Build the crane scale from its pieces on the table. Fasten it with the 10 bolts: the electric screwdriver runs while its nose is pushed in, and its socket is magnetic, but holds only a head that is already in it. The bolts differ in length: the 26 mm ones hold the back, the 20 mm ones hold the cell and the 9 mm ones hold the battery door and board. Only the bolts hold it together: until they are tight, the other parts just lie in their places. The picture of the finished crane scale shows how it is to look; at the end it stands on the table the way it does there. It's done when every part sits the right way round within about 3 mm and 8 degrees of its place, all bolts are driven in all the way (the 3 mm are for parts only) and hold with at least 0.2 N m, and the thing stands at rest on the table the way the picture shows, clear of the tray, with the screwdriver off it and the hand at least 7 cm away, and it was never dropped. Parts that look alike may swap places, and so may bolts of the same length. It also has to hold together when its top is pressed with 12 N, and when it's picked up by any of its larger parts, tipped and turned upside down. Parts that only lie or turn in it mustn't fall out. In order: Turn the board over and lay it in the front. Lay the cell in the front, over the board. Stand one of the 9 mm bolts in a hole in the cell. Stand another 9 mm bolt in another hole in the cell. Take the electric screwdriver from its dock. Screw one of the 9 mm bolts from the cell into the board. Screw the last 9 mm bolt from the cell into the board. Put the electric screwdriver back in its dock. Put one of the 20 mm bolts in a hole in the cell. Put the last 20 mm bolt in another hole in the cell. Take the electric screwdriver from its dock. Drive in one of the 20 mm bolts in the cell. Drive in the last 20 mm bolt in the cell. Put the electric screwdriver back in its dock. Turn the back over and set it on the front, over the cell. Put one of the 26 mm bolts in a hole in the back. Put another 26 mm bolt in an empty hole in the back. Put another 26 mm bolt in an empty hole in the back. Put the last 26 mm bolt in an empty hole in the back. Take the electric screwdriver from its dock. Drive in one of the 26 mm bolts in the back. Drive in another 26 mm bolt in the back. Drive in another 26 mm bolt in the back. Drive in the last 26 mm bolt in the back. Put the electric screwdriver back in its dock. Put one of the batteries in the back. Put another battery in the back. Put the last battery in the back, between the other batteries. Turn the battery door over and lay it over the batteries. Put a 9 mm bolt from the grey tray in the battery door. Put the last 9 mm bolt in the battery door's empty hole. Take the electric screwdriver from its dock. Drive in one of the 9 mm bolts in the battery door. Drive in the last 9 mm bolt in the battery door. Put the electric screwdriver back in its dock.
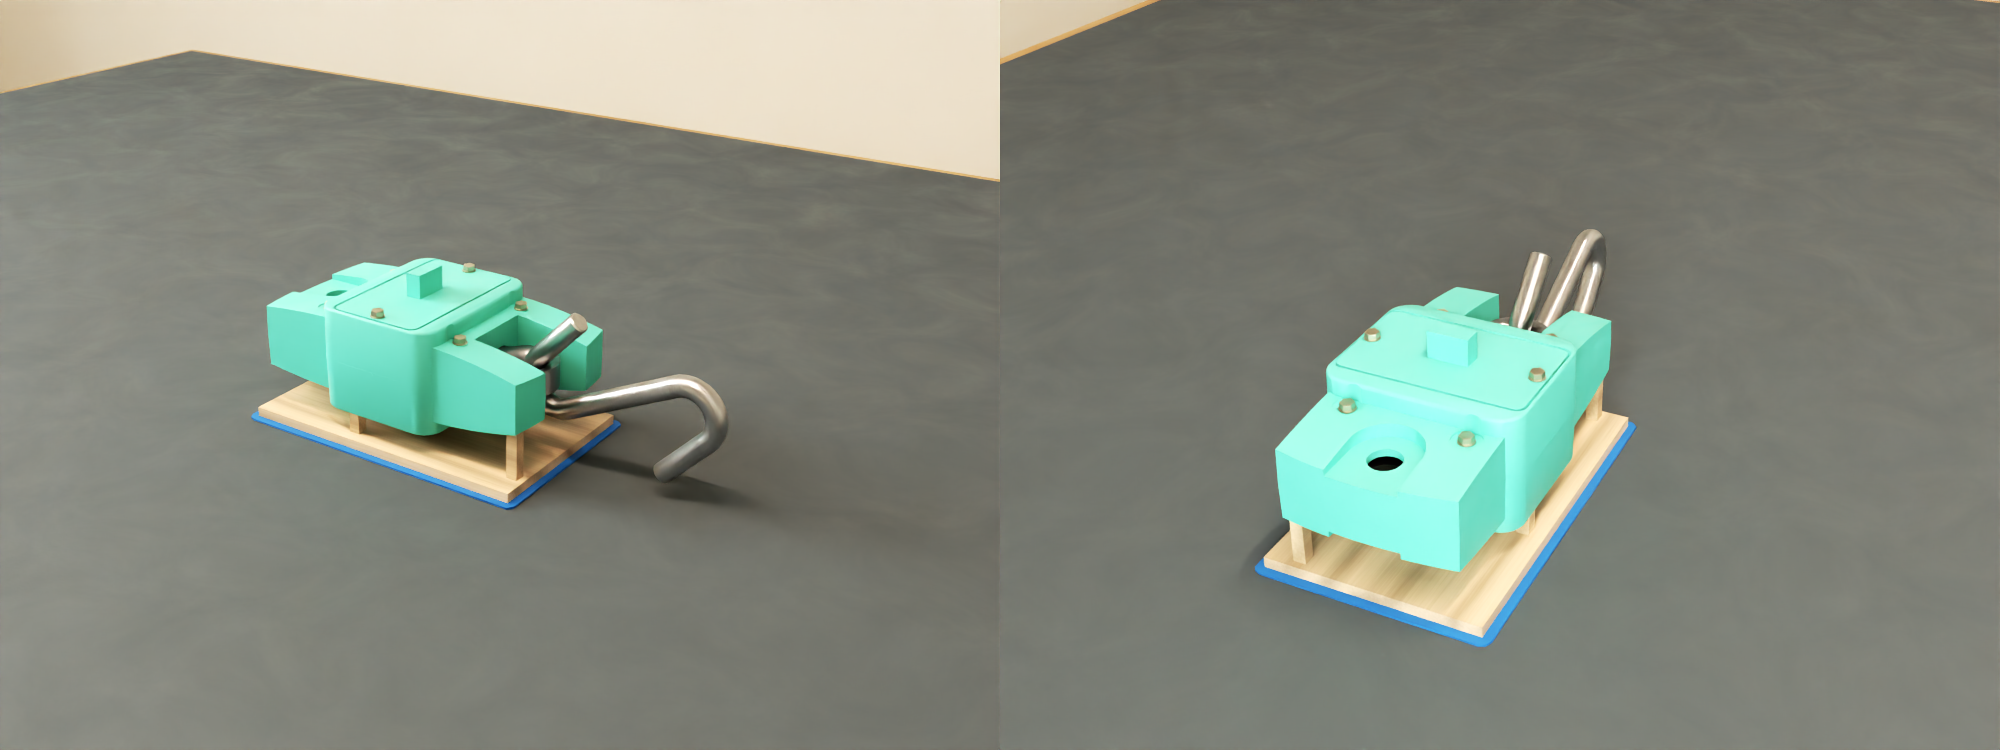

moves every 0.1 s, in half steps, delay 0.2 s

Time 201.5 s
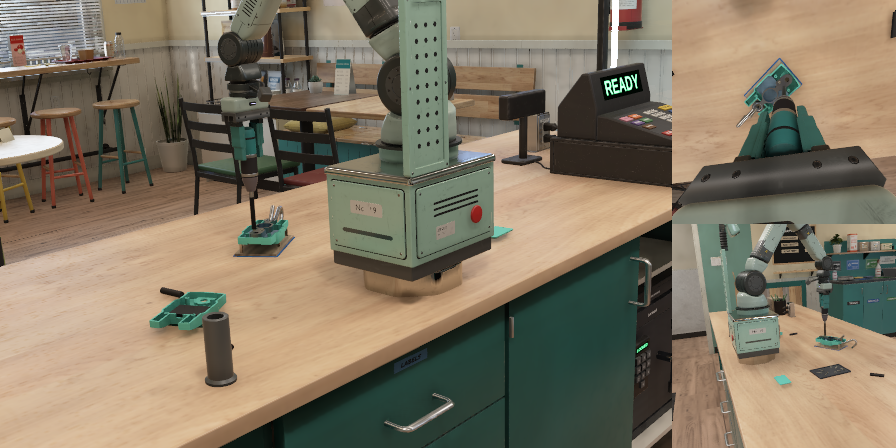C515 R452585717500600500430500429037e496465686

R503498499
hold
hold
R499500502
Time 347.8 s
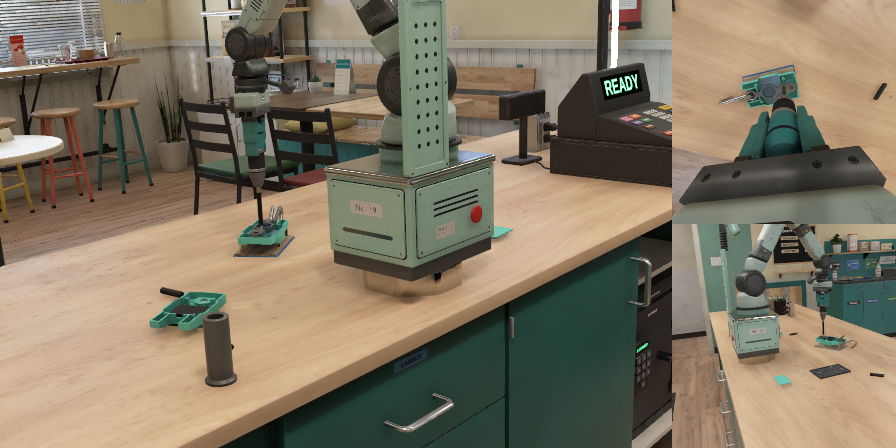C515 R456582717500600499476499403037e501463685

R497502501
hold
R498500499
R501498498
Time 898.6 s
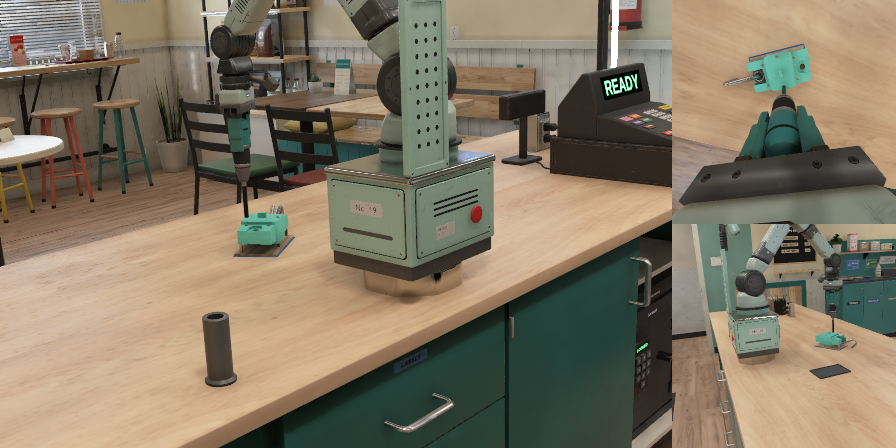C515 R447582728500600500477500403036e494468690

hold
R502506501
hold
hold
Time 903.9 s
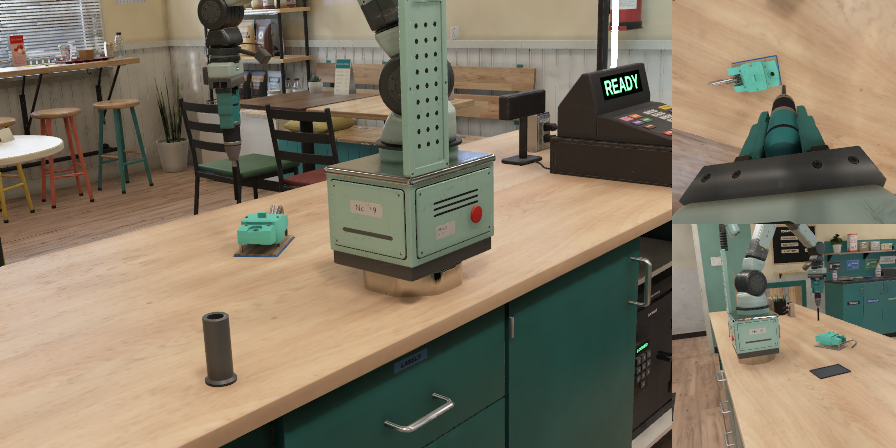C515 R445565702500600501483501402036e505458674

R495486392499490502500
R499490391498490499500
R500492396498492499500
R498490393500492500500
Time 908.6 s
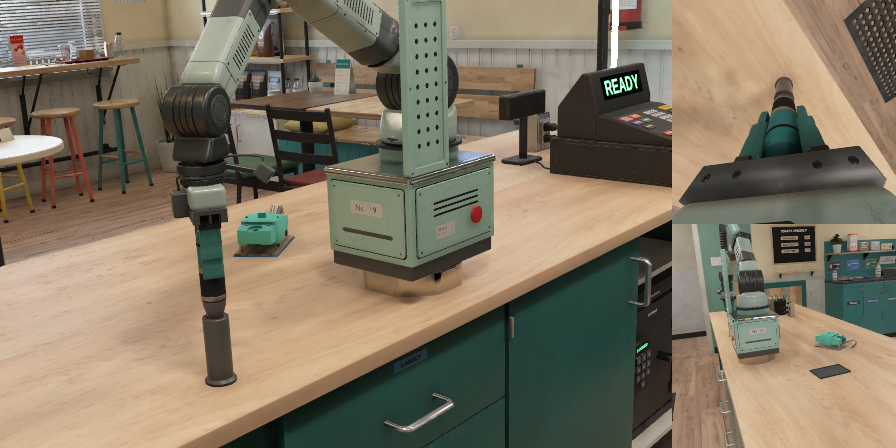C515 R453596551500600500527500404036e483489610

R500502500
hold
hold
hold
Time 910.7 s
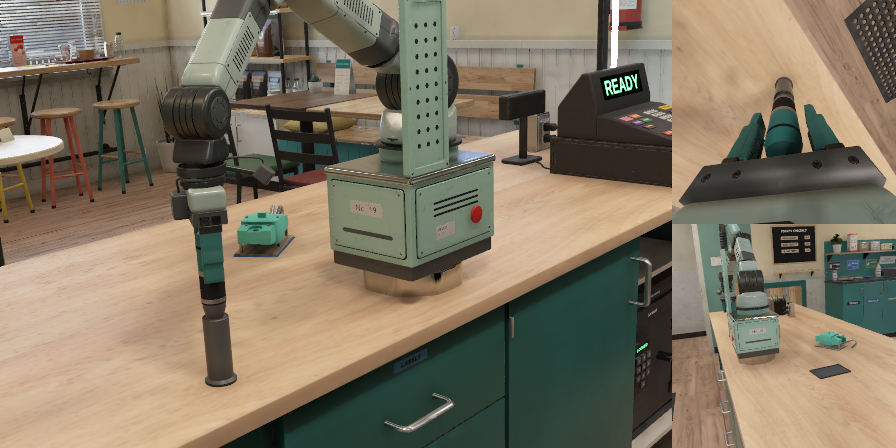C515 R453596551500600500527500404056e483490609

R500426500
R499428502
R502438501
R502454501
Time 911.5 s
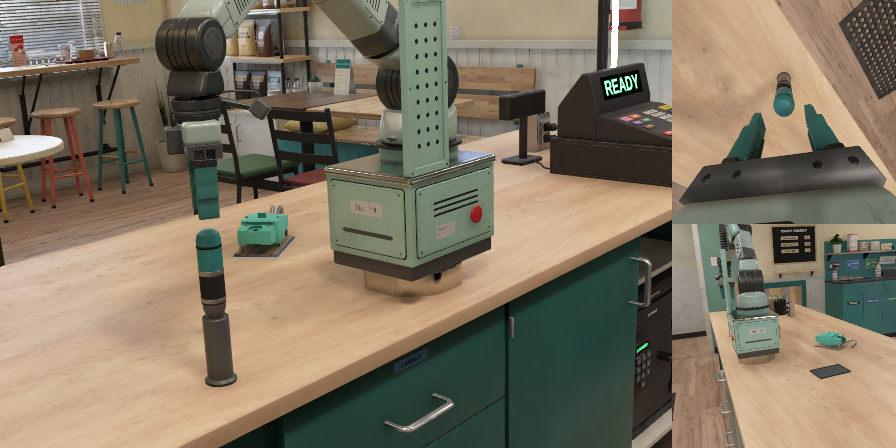C515 R453573551500600500527500404056e488480615

hold
hold
hold
hold
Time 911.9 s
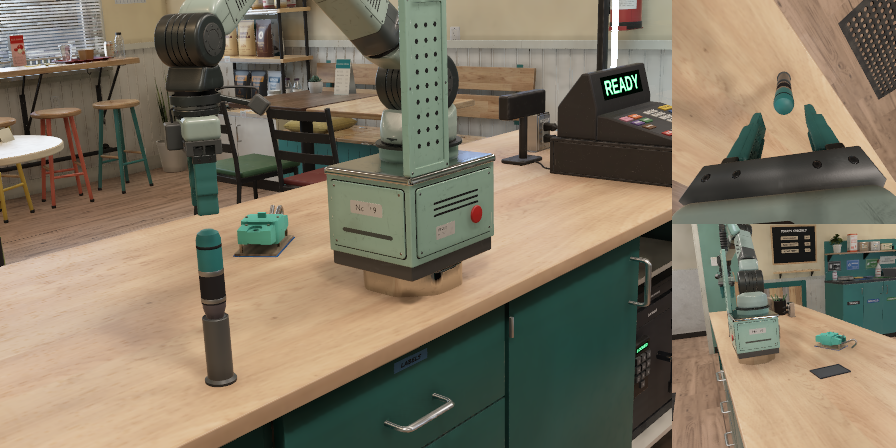C515 R453572551500600500527500404056e488479616

hold
hold
hold
hold
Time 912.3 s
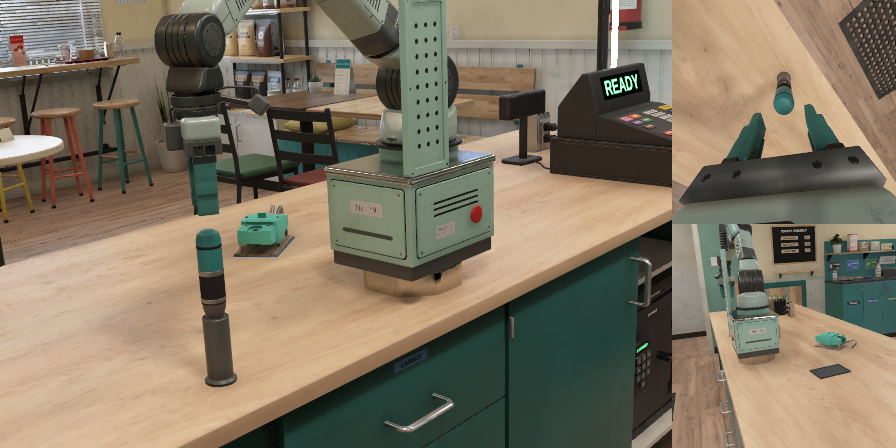C515 R453572551500600500527500404056e488479616

hold
hold
hold
hold
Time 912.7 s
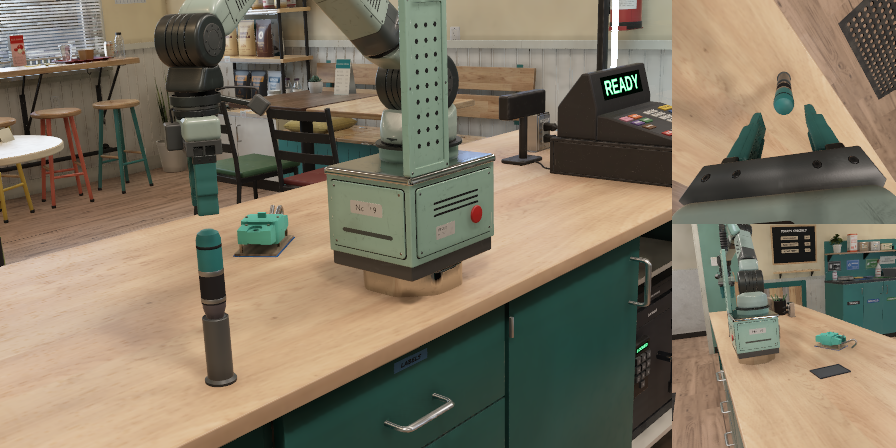C515 R453572551500600500527500404056e488479616

done
